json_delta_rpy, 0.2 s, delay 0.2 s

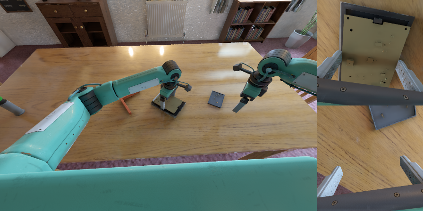R 456 -406 132, 0 -1 -100, 77 -64 1, 110. L 555 -83 35, 0 1 -100, -79 62 0, 102. Base. Head -3 54. Camera 127 -6 585, 58 -3 -81, -5 -100 0

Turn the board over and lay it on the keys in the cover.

{"left": {"position": {"x": 0.3, "y": -0.1, "z": -0.1}, "grip": 0.88}}
